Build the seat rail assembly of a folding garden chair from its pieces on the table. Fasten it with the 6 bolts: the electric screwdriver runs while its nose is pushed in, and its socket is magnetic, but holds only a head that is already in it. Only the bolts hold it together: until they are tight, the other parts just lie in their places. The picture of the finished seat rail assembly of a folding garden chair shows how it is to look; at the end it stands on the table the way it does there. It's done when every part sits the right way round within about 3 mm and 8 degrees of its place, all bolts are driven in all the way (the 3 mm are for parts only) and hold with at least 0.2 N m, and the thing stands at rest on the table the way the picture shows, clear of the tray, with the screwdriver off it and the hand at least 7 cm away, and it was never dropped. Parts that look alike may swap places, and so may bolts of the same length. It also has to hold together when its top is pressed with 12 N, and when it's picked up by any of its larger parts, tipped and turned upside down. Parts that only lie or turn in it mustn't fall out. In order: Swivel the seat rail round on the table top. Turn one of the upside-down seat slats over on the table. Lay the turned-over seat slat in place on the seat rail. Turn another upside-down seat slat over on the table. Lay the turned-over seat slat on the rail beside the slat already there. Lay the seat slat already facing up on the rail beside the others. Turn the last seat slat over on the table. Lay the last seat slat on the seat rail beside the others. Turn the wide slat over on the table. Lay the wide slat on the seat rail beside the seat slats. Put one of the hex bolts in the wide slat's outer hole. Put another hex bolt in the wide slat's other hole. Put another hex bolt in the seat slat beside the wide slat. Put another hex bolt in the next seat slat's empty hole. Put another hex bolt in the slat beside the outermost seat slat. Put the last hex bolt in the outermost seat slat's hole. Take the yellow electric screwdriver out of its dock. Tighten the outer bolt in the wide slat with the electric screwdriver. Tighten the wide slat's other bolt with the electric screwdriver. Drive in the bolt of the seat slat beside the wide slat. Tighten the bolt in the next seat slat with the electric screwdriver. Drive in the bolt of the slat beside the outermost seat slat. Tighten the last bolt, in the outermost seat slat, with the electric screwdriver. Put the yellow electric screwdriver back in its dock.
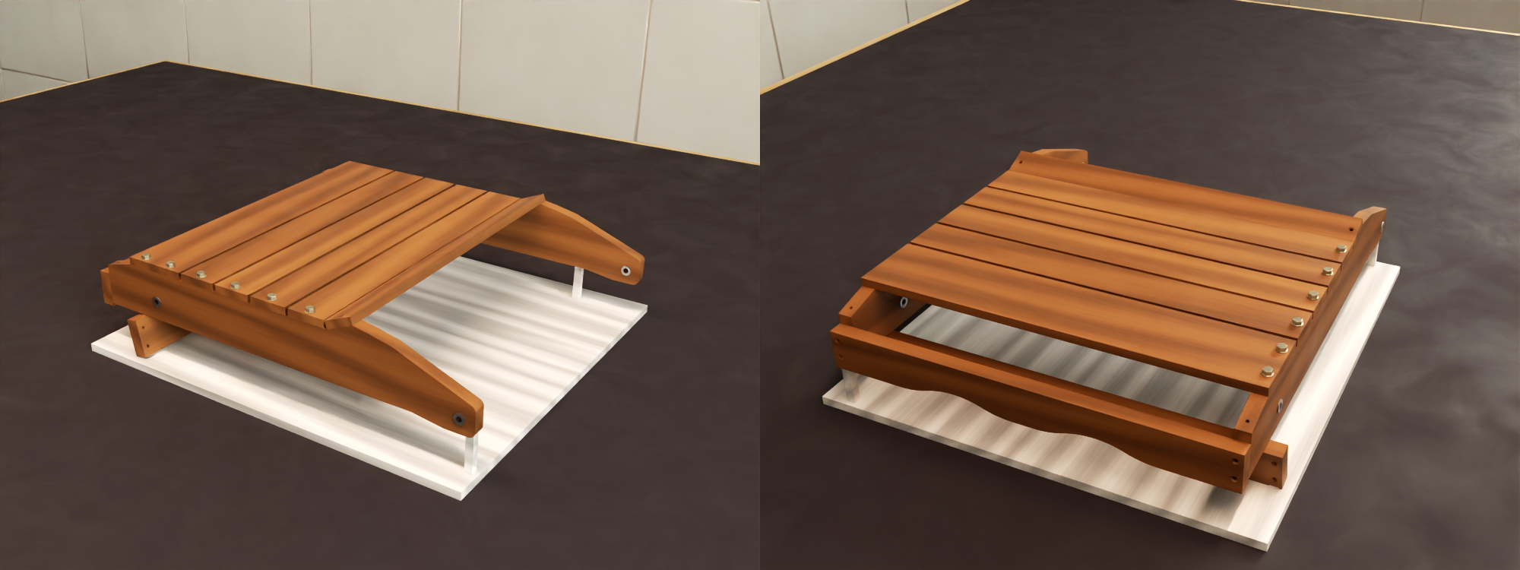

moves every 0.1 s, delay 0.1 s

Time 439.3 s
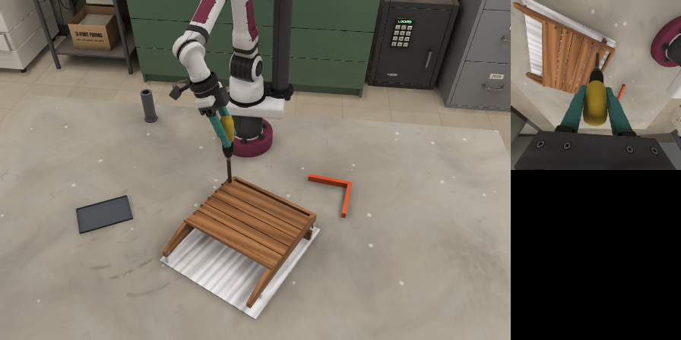C544 R482688471533594491529499596035

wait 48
R499499501
R498500505
R496500510
R496501511
R496501510
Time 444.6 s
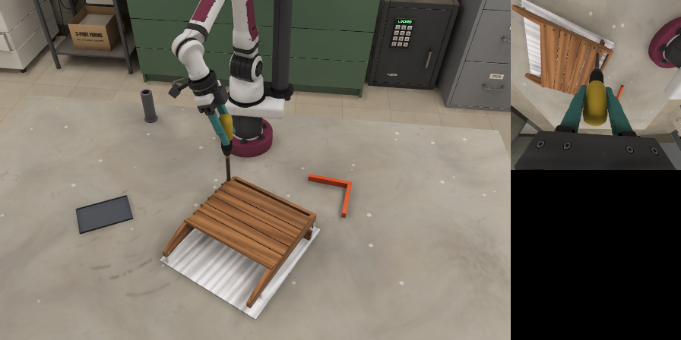C544 R481688474533594491529499596035

R498500506
hold
hold
hold
hold
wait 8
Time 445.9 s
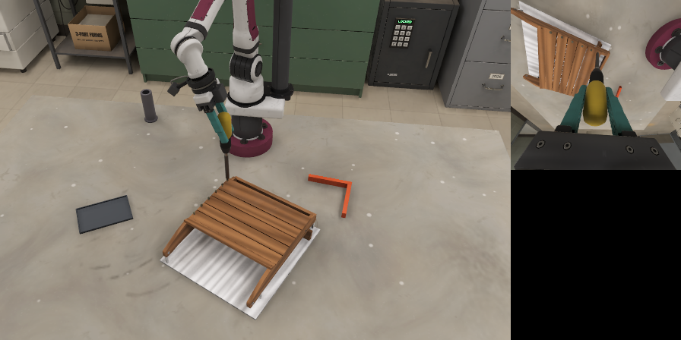C544 R480689476533594491529499596035

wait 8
R500501501
R500503501
R499503500
R499503500
R500503500
R500503500
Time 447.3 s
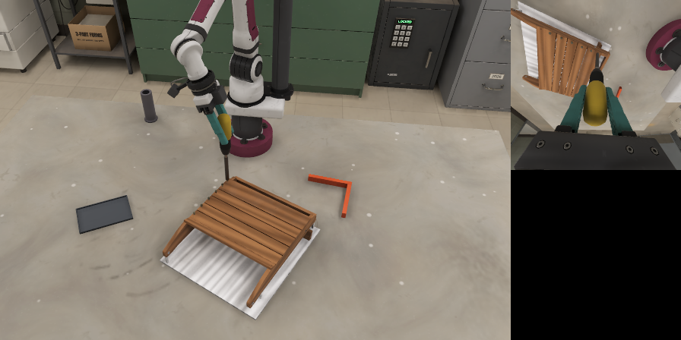C544 R480690476533594491529499596035

R500503500
R500504500
hold
hold
hold
